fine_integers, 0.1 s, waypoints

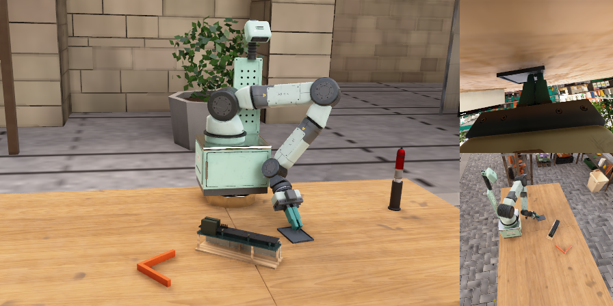R 328 159 21, 75 16 -64, -21 98 0, 6. Camera 1820 -398 693, -94 20 -26, 20 98 3
32776,15864,2142,-2318,22568,1140,624

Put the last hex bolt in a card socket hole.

32766,15848,2084,-2294,22653,1094,812
